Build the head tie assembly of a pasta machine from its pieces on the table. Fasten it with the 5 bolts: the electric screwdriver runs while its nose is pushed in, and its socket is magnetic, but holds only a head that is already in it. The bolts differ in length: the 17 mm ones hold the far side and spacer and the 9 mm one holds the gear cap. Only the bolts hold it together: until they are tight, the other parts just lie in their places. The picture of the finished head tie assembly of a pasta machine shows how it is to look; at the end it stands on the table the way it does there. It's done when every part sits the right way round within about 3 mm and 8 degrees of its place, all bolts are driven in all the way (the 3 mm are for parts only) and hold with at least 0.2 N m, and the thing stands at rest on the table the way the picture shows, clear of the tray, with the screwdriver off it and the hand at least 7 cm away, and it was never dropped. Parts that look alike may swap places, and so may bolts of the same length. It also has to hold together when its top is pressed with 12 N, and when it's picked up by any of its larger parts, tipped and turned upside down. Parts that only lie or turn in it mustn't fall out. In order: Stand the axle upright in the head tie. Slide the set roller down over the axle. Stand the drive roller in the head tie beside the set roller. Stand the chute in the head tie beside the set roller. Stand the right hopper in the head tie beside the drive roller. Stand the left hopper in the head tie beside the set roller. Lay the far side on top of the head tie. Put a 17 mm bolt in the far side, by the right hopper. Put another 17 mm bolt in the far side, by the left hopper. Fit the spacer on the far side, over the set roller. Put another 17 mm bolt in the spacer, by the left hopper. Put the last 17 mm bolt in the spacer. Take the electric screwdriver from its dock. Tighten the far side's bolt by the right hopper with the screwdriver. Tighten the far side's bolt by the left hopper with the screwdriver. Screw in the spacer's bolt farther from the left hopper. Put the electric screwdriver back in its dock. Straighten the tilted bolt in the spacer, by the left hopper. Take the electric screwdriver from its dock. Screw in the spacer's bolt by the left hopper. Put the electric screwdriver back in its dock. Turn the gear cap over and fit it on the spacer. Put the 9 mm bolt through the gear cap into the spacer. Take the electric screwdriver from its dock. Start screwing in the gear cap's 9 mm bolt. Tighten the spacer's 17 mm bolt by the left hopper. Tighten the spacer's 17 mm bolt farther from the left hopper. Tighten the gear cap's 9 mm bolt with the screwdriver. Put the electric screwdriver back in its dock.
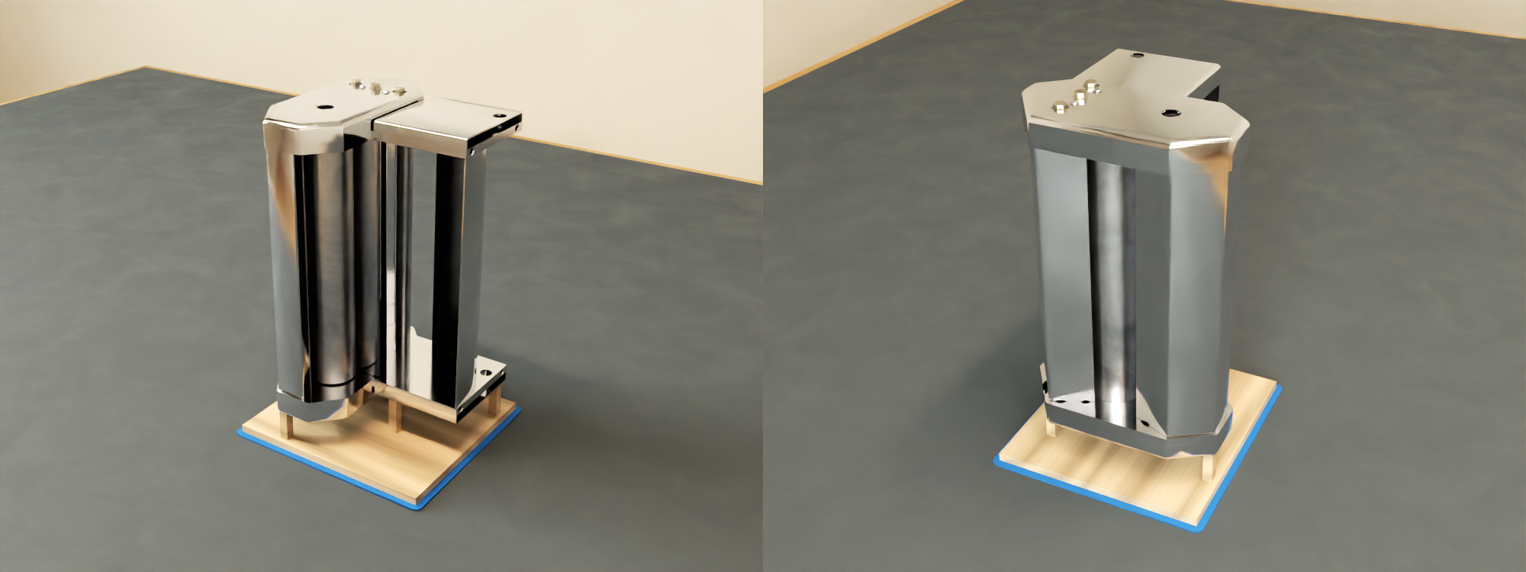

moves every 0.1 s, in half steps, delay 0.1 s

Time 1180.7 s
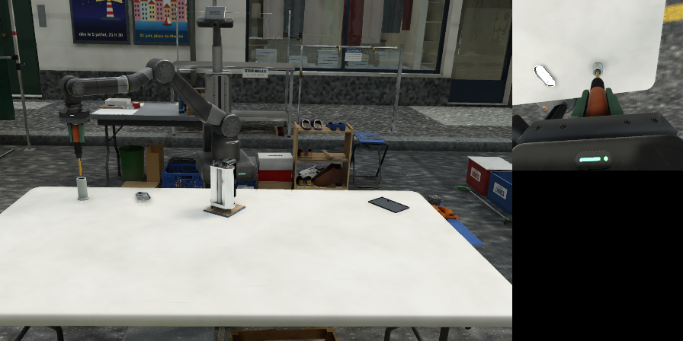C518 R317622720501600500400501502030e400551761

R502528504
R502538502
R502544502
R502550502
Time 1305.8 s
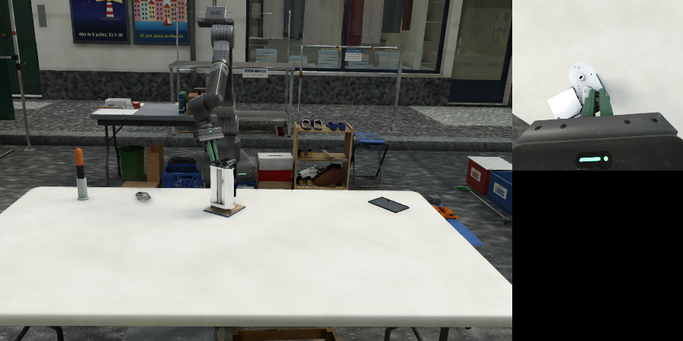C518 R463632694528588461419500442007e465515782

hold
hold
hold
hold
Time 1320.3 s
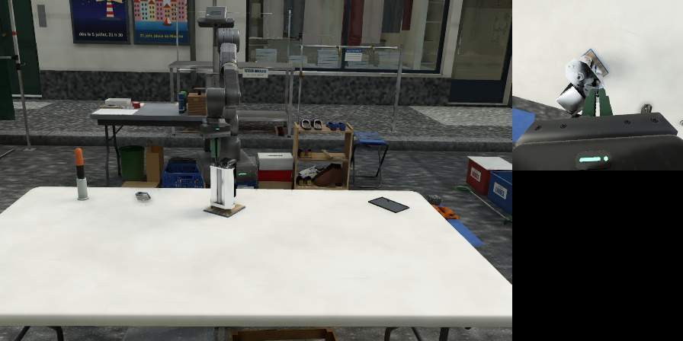C518 R464628693500600500411500455006e471519772

R500500502500500500500
hold
R500498502
hold
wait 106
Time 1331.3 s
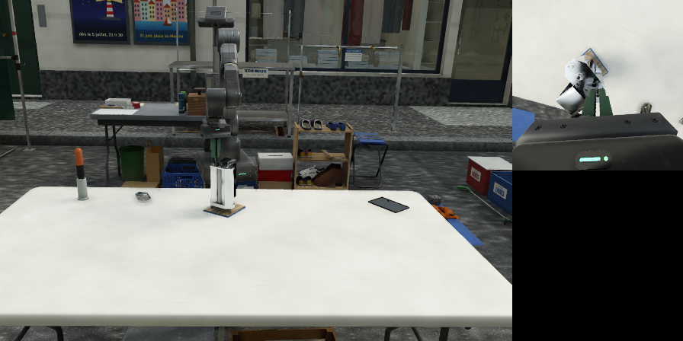C518 R464628693499600500411499455006e472519771

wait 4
R500500502502500500500
R500500502504500502500
R500502504506500502500
R500502504506500502500
R498502504506500502500
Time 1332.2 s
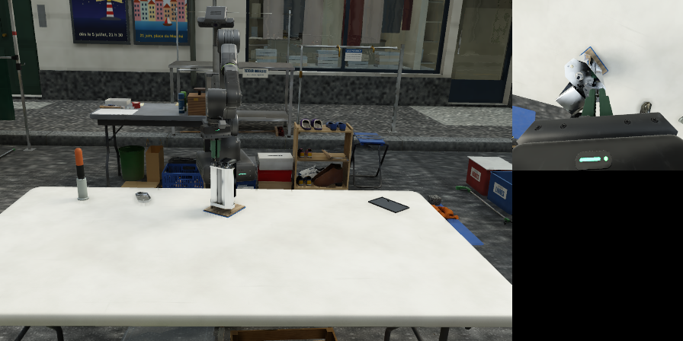C518 R464628694498600503411500455006e472520769

R500502504
R500502502
R500502502
R500502502
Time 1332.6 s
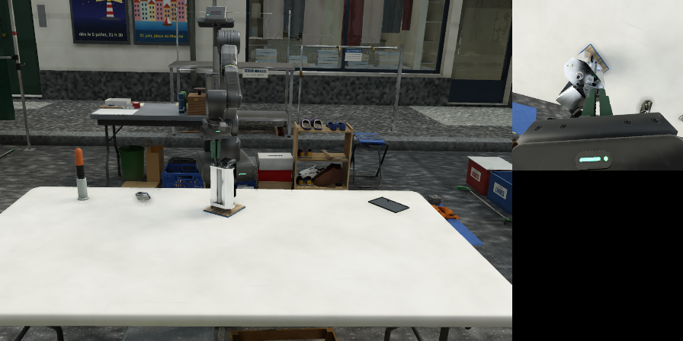C518 R464629694498600506411501455006e472520768

R500502502
R500502502
R500502502
R500502502
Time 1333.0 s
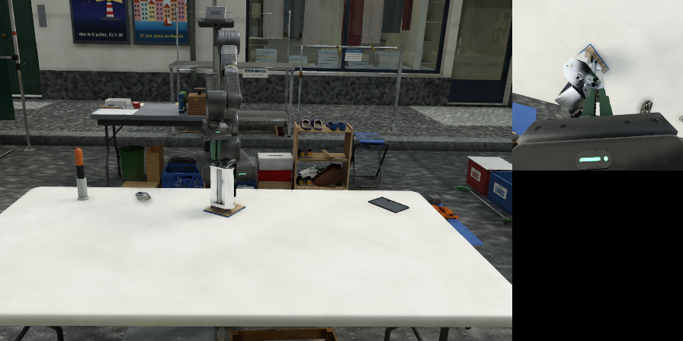C518 R464630694498600506411501455006e472520768

hold
R500500502
R500500502
R500502502
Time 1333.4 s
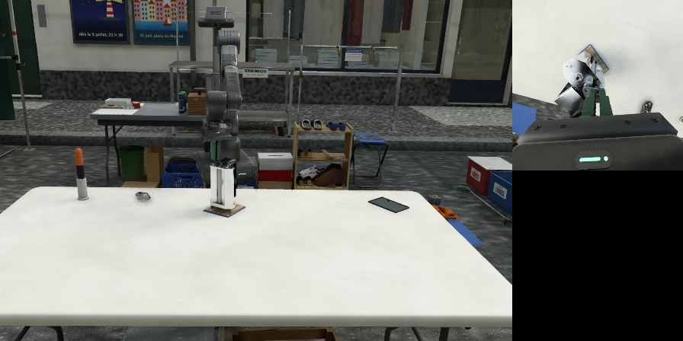C518 R464630694498600506411501455006e472521768

hold
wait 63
R498498504
hold
hold
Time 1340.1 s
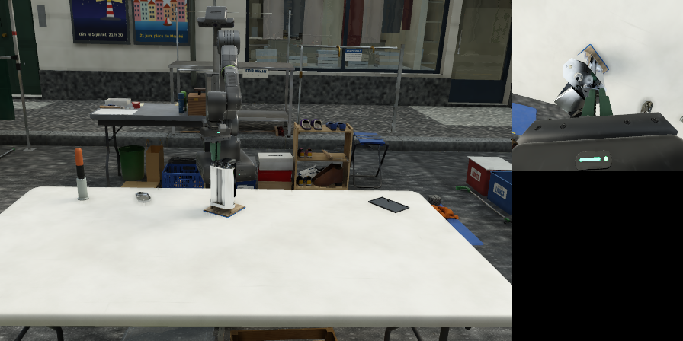C518 R464631694498600506411501455006e472521768

hold
R498498502
hold
hold
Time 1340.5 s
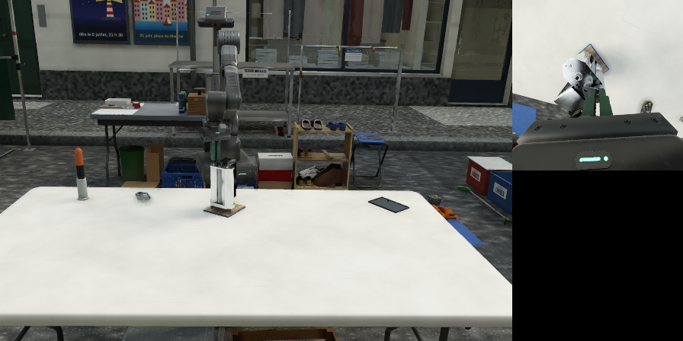C518 R463630694498600506411501455006e472521768

R498498504
hold
hold
R498500502
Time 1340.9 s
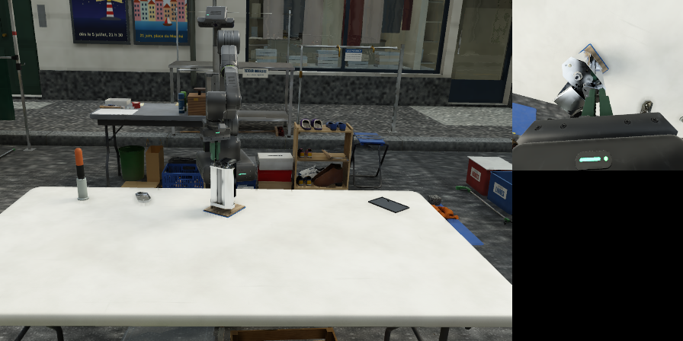C518 R463630694498600506411501455006e472520768

hold
R498498502
R498498504
hold
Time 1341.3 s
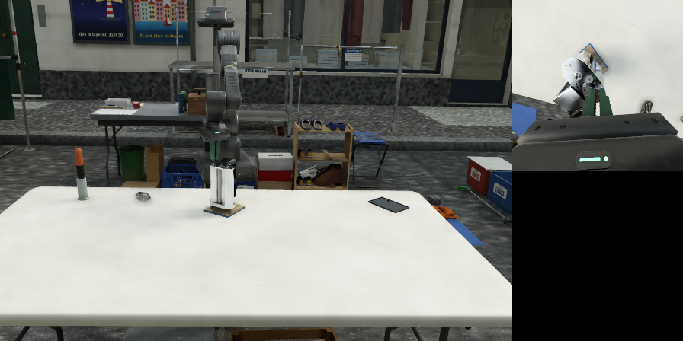C518 R463630694498600506411501455006e472520768

hold
hold
hold
hold
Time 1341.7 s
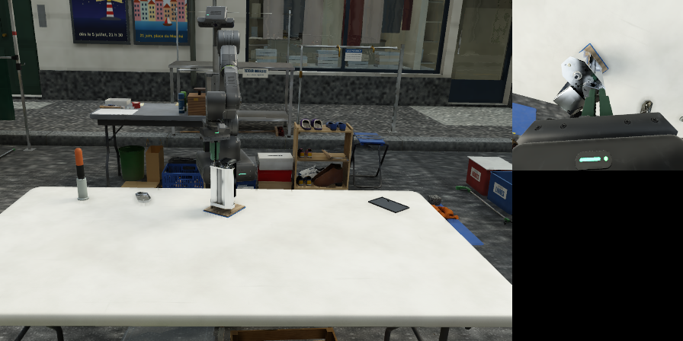C518 R463630694498600505411501455006e472520768

hold
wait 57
R498498502
hold
hold
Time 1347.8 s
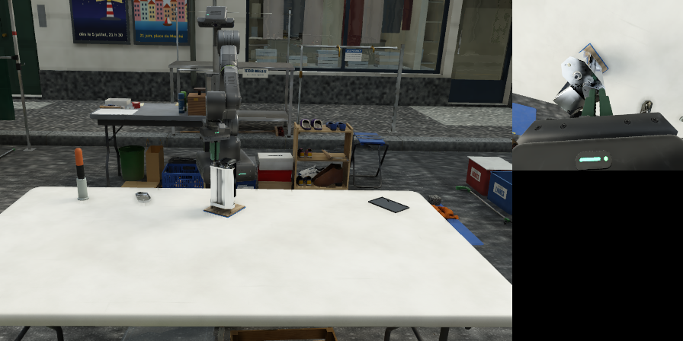C518 R463630694498600506411501455006e472520768

hold
R498500502
hold
hold
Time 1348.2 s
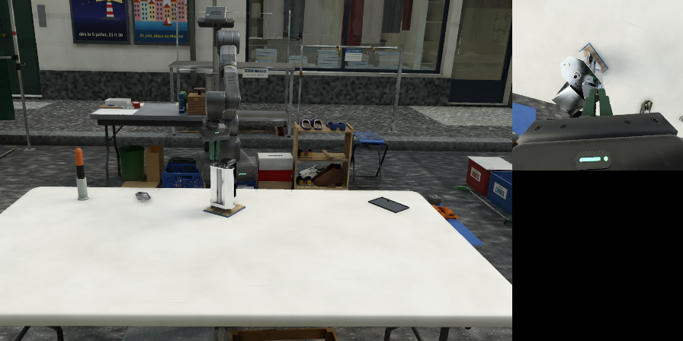C518 R462630694498600506411501455006e472520768

R500498502
hold
R498498502
hold
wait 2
